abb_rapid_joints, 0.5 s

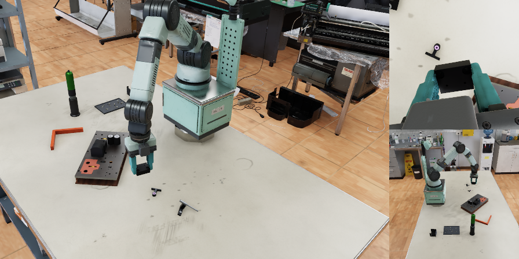R joints -23 46 6 100 -6 34 -42, 447 206 138, 0 3 -100, 96 -27 0, 48. Camera 1001 1020 933, -59 -60 -54, -74 68 5
MoveAbsJ [-22.7,46.1,6.4,99.7,-6.1,33.7,-42.1], vmax, fine, tool0;
g_MoveTo 48.2;

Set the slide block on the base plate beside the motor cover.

MoveAbsJ [-10.0,43.8,4.8,105.0,-4.3,30.7,-46.8], vmax, fine, tool0;
g_MoveTo 36.8;
